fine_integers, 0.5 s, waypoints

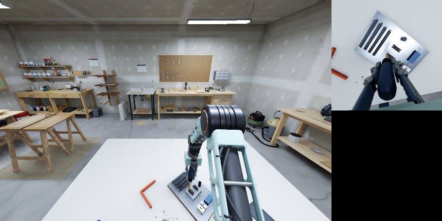R 526 -29 179, 0 0 -100, 0 -100 0, 29. Base. Camera 11 135 851, 93 0 -37, 0 -100 0
52603,-2861,17907,31392,36,-44,2926,0,0,0

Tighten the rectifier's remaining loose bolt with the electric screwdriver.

52610,-2860,17434,31399,21,19,1521,0,-7,0
